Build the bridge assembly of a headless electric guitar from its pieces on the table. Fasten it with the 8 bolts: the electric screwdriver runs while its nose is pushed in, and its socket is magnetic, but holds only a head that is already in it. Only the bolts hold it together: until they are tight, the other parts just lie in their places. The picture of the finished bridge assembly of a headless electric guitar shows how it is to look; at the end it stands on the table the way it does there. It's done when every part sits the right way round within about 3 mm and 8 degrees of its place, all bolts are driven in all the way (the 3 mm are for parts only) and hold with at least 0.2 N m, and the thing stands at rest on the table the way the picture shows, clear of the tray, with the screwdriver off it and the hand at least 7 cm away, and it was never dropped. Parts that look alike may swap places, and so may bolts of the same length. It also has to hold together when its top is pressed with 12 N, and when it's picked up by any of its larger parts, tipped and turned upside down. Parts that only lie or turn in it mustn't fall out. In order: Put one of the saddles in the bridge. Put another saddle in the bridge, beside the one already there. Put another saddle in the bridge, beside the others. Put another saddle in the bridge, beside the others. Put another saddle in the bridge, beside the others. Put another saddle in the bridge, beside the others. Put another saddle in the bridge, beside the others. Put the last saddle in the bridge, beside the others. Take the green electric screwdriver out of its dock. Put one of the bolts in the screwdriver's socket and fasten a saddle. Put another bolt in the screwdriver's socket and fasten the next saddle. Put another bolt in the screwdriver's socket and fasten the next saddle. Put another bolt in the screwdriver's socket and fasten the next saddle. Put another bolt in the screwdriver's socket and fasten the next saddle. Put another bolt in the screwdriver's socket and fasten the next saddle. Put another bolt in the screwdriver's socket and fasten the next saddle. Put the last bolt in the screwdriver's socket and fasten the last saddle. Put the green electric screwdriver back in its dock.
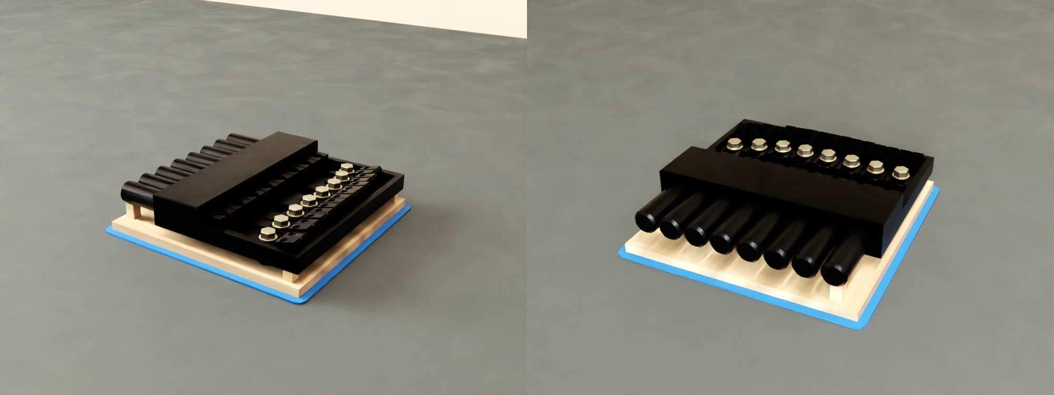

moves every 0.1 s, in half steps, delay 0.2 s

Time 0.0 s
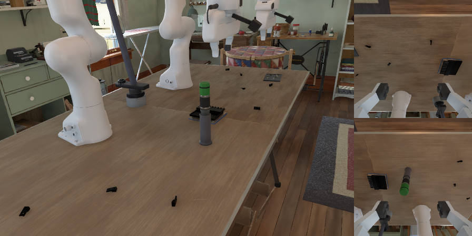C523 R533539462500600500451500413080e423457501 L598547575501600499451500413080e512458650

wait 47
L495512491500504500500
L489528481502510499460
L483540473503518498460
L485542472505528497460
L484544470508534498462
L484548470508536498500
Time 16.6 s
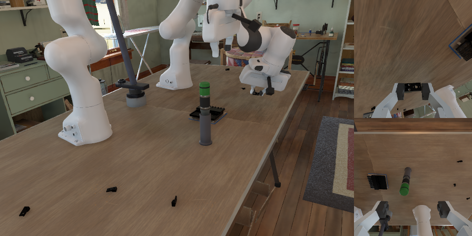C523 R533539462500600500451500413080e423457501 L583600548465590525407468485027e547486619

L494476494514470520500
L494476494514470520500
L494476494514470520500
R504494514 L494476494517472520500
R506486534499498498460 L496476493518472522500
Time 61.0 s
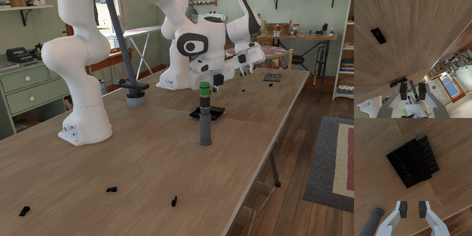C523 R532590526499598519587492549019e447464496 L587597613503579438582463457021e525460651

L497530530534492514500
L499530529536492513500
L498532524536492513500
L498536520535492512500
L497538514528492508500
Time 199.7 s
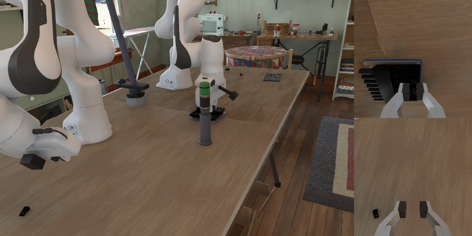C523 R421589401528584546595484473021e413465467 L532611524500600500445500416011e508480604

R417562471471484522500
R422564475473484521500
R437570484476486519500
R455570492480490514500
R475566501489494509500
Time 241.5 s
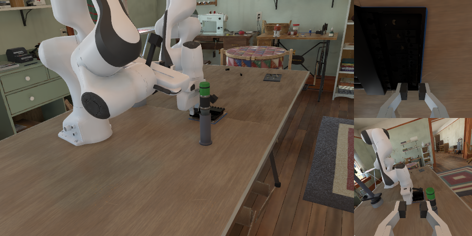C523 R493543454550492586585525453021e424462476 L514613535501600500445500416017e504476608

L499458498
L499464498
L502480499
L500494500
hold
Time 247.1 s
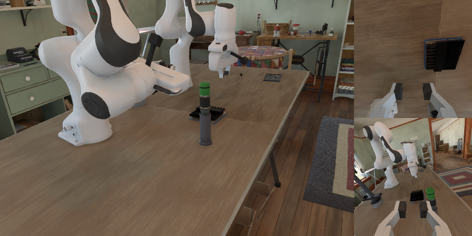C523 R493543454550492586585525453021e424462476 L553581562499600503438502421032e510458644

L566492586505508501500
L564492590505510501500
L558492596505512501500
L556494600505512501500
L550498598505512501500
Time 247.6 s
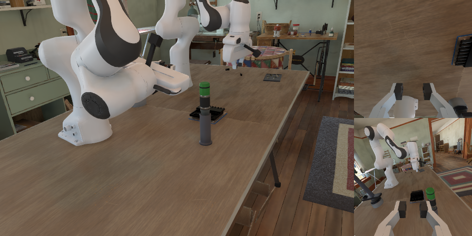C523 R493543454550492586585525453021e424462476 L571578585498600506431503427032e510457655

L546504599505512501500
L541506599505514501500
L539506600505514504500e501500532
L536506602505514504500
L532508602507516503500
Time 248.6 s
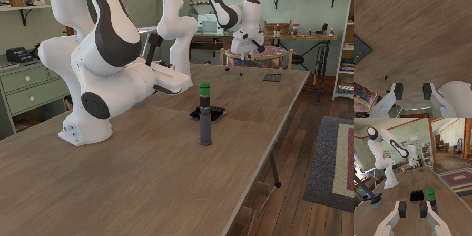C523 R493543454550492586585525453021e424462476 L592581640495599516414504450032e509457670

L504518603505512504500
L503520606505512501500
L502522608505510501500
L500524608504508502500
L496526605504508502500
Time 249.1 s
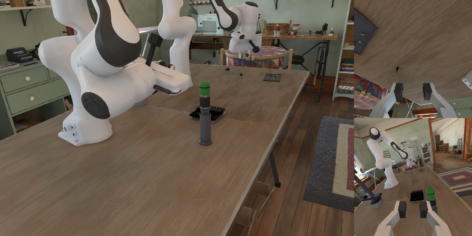C523 R493543454550492586585525453021e424462476 L594585669494598521408503460032e510457672

L493526605504508502500
L491526606504508502500
L490526607503506501500
L486528609503506501500
L483532604503504501500
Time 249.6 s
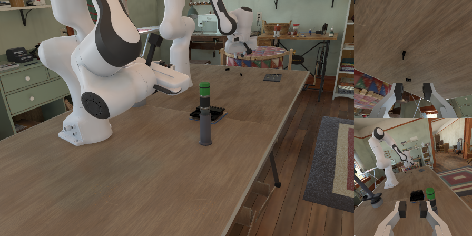C523 R493543454550492586585525453021e424462476 L592592697493597523405501468032e518458670

L479536597503504501500
L478544595504504500500
L479550592504502500500
L480554582503502501500
L482554567
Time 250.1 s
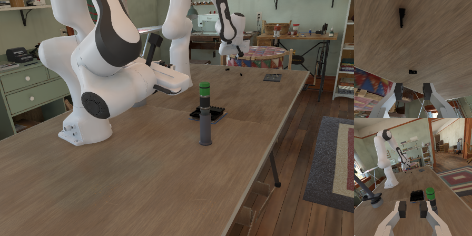C523 R493543454550492586585525453021e424462476 L586601724493596525404500473032e537465667

L486550546
L490546527
L497528511
L499512503
hold
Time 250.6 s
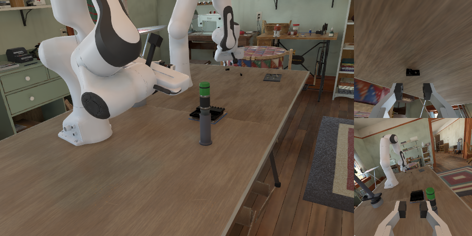C523 R493543454550492586585525453021e424462476 L582614737493596526404500473032e549474675

hold
hold
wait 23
L501504502500496500500
L499510503501492502500
L499514503501492502500
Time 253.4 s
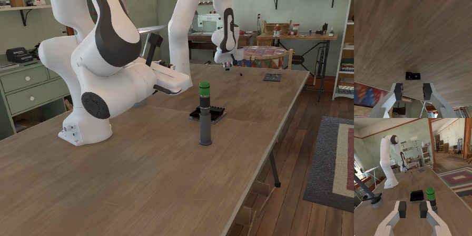C523 R493543454550492586585525453021e424462476 L582615737493596526404500472032e549474675

L499512503
L498508504
L498506501
L500506500
L500504500
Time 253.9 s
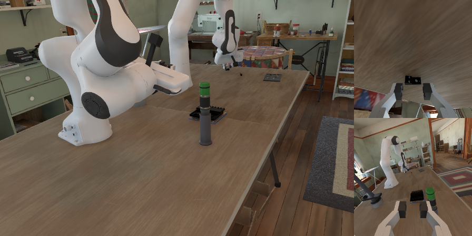C523 R493543454550492586585525453021e424462476 L582618738491596526405500469032e552476676

L498504501
L498504501
L498504501
L498502501
hold
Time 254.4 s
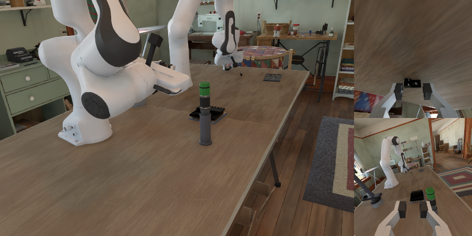C523 R493543454550492586585525453021e424462476 L582619738491596526405500469032e553477676

L500502500
L500502500
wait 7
L500500500500500500490
hold
hold
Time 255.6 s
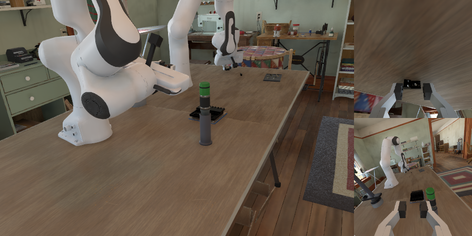C523 R493543454550492586585525453021e424462476 L582619738491596526405500469032e553477677

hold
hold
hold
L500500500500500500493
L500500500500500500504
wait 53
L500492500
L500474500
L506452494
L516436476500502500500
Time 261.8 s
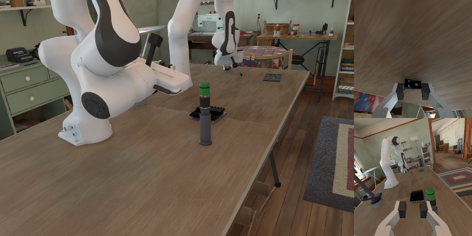C523 R493543454550492586585525453021e424462476 L582618738491596526405500469027e551476676

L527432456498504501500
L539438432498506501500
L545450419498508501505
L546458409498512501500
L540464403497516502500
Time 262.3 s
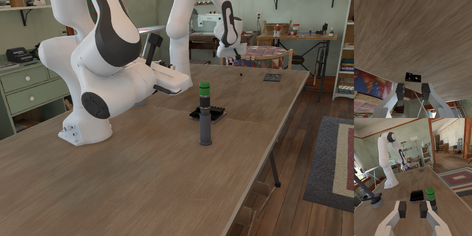C523 R493543454550492586585525453021e424462476 L588602727493596526404500472021e536465667

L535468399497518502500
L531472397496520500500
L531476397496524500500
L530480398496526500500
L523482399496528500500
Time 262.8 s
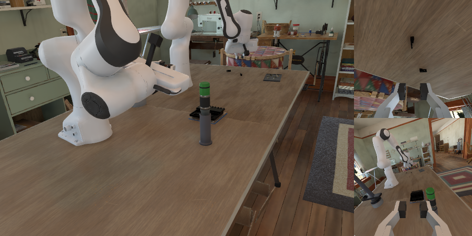C523 R493543454550492586585525453021e424462476 L598593701496597524401499488023e524460666

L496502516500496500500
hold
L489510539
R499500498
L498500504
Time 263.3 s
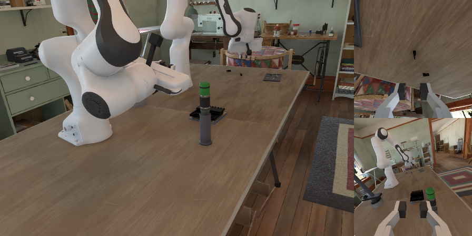C523 R493543454550492586585525453021e424462476 L600592695497597524400499494023e523459665

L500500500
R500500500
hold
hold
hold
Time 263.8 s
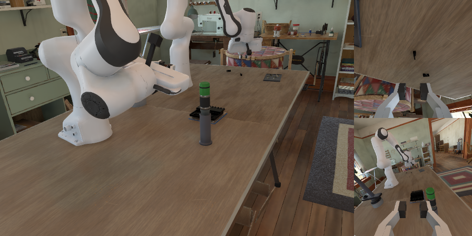C523 R493543454550492586585525453021e424462476 L600592695497597524400499493023e523459665

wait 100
L502504503500502500500
L504510507499506503513
L503514510497512507500
L505516509494518509500
L505516509493526511500
L502516508491530512500
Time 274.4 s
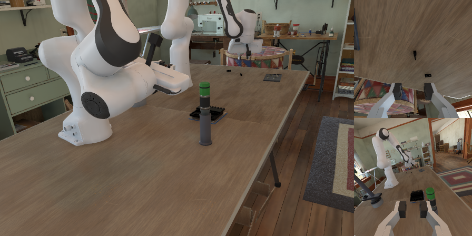C523 R493543454550492586585525453021e424462476 L601595697495597522400495502036e527461663

L504514507489532513500
L504516507489534513500
L504516507487534513500
L502516508487534513500
L502514508487534510500
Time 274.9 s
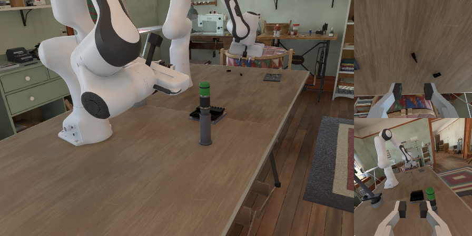C523 R493543454550492586585525453021e424462476 L602599699489598515407484533036e534464662

L502514508487534510500
L502514508486532511500
L503514505486532511500
L501514506485534509500
L501514506484534508500
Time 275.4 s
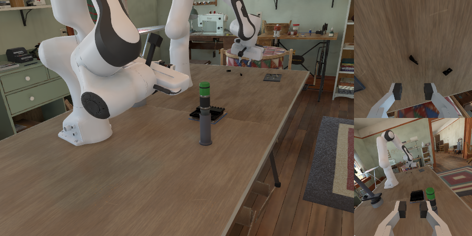C523 R493543454550492586585525453021e424462476 L602603701482598507425481563036e540466664

L499516505484532508500
L500516504484532508500
L499518505484532508500
L499516503483532506500
L497518502483532506500
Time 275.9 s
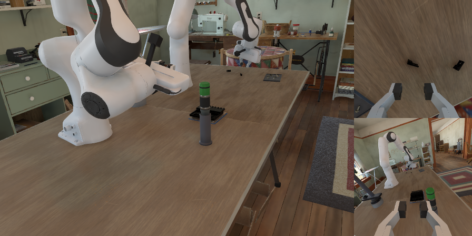C523 R493543454550492586585525453021e424462476 L602608702475597500450488586036e545470667

L497516502484530505500
L494518501488524503500
L497516502489516502500
L496520500494510501500
L493524497
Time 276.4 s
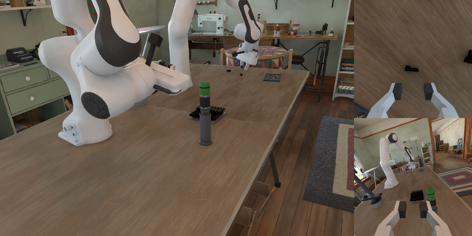C523 R493543454550492586585525453021e424462476 L601613703470595493474499597036e549473670

L495518496
hold
hold
hold
hold
hold
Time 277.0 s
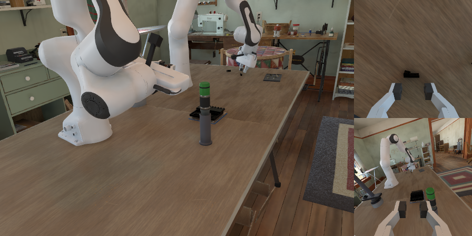C523 R493543454550492586585525453021e424462476 L600616702470595493475499597036e551474670

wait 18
L498504497
L496514493498502501500e509506495
L494518494
L496514498
L498508501
L496508500
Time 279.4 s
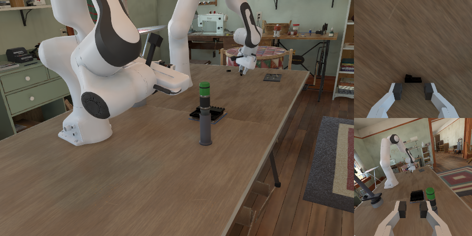C523 R493543454550492586585525453021e424462476 L600618701470595493476500597036e553476670

hold
L497502499
hold
hold
L502500499499500498485
hold
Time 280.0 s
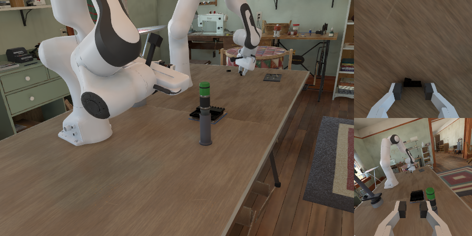C523 R493543454550492586585525453021e424462476 L599620701470595493476500597036e553476670

hold
hold
hold
hold
L500500500500500500490
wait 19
L500490500
L501472497501500502500
L501450486500498504500
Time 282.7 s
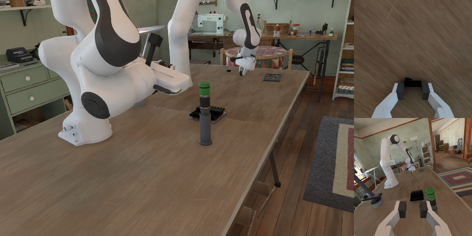C523 R493543454550492586585525453021e424462476 L599619701470595492476500597027e553476670

L499434463499494510500
L494428443496490516500
L489432425495488526500
R507500508 L485440413494486532500
R521500523499498505500 L483448403496486535500
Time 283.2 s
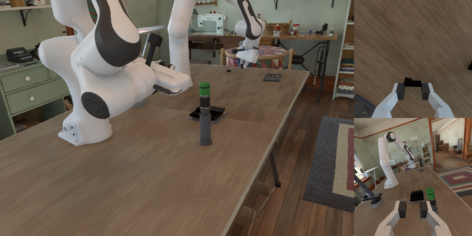C523 R493543454550492586585525453021e424462476 L598603690461591489469499595027e542468666

R536496544497494511503 L484454400495484538500
R549492566496492516500 L483460398495484538500
R556492581493490523495 L482466401495484538500
R558490589490490530500 L481472399498486539500
R560490588487490533500 L480476398498488539500
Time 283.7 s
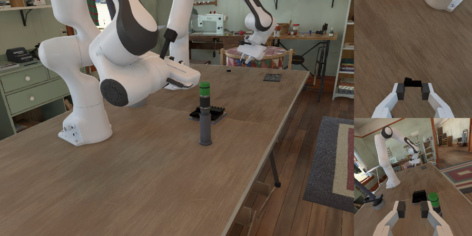C523 R503542467545500589584534457023e425459485 L593591664437575479457490590027e542467661

R561492585487490533500 L481478395498488539500
R564494583486490534500 L479478391499488540500
R565496585487490536500 L476480391500488539500e531526467
R566496586484492535500 L475480393500490539500
R563502586484494535500 L480480398500490539500
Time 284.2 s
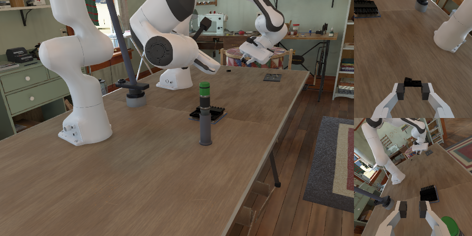C523 R519540490532523592573555461019e424457498 L588585636418550471454473585027e549472654

R563504586483496534500 L483480398502492541500
R565508585483496534500 L480480398502492541500
R562508587483498534500 L475482396502494541500
R554510586480498533500 L467486396501494541500
R550514587479498531500 L461486397502496541500
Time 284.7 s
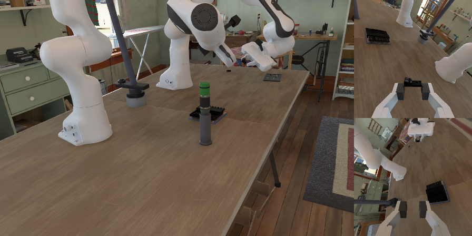C523 R536542512516544588554571454019e429458500 L582580609408519466461455580027e557481647

R552522590479500531500 L461484404503496540500
R552528590479502531500 L460484410503496540500
R552532590479502531500 L455488417503498540500e515532467
R549536585476502531500 L451492427502500538500
R542542585475504529500 L450496437501500532500
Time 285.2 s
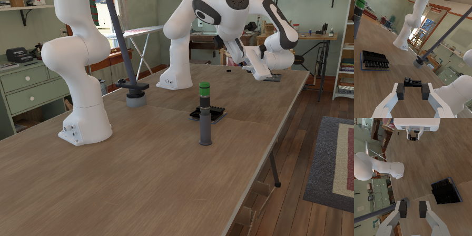C523 R550547536499563578532574441019e442462498 L571576584407487464478441578027e562489639

R537548585476504526500 L456500454501500525500
R534560583479504524500 L463500469501500518500
R528566577482504520500 L476500484
R514564566487504513500 L489500493500498504500
R504556553492502507500 L497500499501500502500
